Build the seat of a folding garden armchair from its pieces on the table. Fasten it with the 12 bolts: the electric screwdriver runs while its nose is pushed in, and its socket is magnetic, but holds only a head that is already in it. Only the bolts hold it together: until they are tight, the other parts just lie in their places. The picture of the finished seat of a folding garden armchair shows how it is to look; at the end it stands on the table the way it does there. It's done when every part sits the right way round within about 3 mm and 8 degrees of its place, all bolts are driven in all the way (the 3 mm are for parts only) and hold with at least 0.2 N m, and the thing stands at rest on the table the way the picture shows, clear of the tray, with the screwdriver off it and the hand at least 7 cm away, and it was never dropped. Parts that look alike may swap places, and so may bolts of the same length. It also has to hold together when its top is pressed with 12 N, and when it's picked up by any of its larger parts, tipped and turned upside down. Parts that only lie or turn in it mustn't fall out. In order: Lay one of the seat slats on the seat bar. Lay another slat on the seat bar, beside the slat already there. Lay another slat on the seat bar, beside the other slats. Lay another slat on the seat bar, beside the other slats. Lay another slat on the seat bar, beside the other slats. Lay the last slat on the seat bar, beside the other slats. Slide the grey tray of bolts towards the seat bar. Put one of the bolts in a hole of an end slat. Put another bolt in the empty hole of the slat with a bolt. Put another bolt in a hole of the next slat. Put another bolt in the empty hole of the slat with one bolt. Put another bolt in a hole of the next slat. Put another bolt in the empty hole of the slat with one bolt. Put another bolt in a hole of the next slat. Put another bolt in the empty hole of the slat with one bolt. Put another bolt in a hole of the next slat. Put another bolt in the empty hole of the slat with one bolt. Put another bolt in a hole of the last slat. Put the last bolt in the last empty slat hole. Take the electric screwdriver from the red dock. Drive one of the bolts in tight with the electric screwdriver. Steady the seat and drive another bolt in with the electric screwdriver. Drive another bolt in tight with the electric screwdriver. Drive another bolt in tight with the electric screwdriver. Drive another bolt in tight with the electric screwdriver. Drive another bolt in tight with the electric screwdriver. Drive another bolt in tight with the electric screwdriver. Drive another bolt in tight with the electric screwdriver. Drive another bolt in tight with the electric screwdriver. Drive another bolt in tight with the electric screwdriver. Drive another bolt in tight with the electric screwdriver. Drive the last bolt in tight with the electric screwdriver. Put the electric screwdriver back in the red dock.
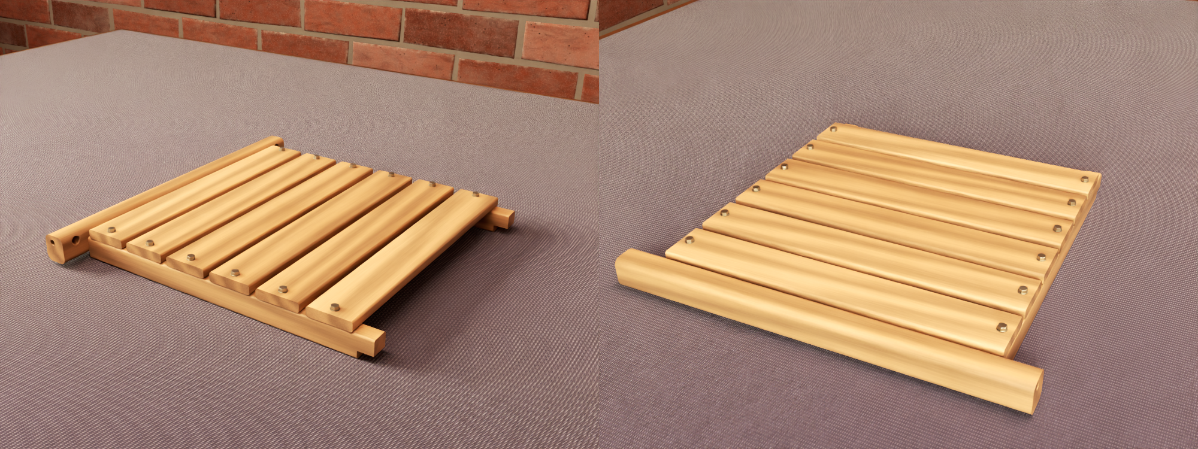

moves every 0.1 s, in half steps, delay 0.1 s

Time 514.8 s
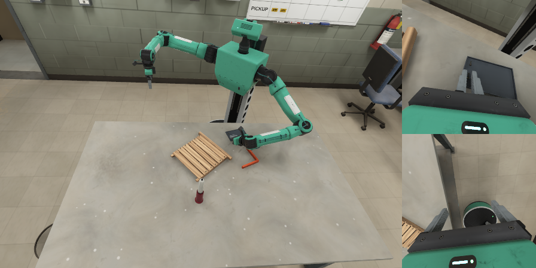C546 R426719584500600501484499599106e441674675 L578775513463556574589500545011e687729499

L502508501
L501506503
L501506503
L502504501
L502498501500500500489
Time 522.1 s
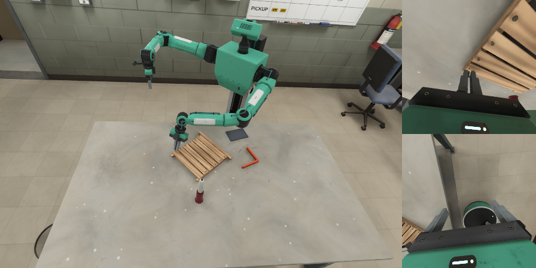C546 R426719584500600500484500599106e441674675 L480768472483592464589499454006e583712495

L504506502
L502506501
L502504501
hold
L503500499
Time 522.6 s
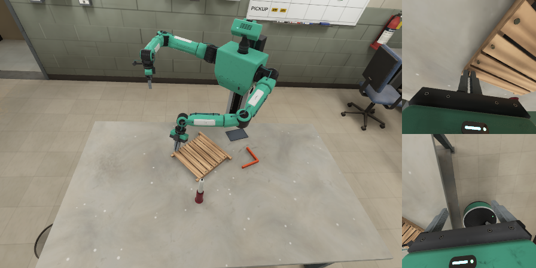C546 R426719584500600500484500599106e441674675 L480769472483592464589499454006e583713496

hold
L503500499
L501498498
hold
L503498499
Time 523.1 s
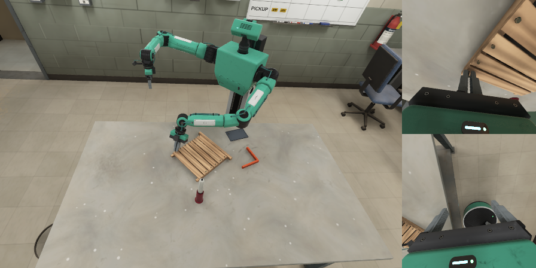C546 R426719584500600500484500599106e441674675 L480770471483592464589499454006e582713496

L503500499
L503502499
L502504501
L504504502
L504502502
L504500502
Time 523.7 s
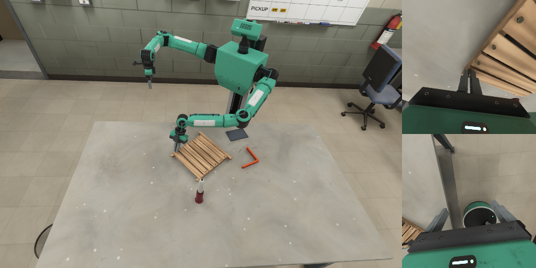C546 R426719584500600500484500599106e441674675 L480771471483592464589499454006e582714496

hold
hold
L502498501500500500514
L502498501499500502512
hold
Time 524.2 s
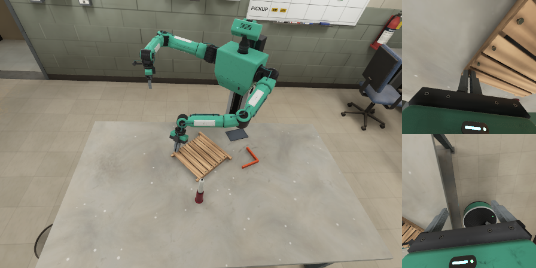C546 R426719584500600500484500599106e441674675 L480771471483592464589499454018e582714496

L504498500500500500500
L504496500
L502490501
L502486501
L502486501
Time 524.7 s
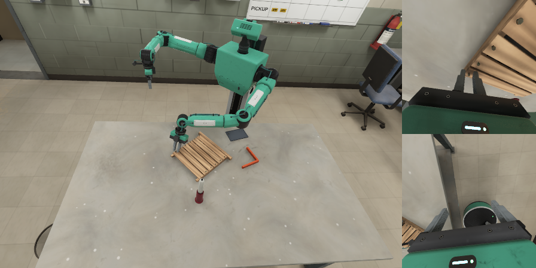C546 R426719584500600500484500599106e441674675 L480770471483592464589499454018e583713496

L504490500
hold
L502496501
hold
hold
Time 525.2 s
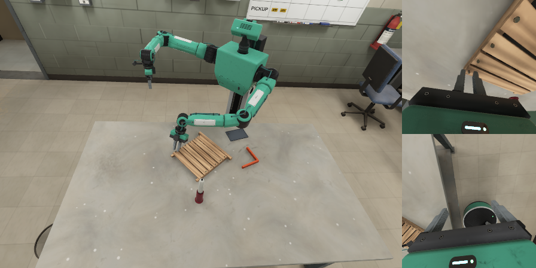C546 R426719584500600500484500599106e441674675 L480769471483592464589499454018e583713496

Le482642576
hold
hold
hold
hold
